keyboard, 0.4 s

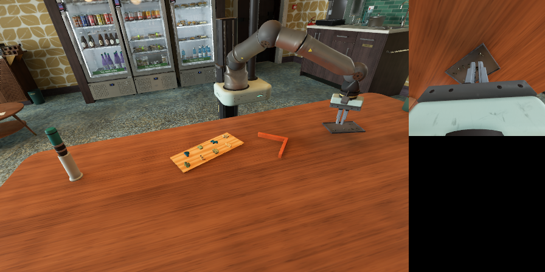R 582 472 814, 5 100 6, -83 0 56, 6. Base. Camera 522, -4 53 85, 100 8 0

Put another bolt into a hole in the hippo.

> a72 r15 s10 i3 e37 l6 x3
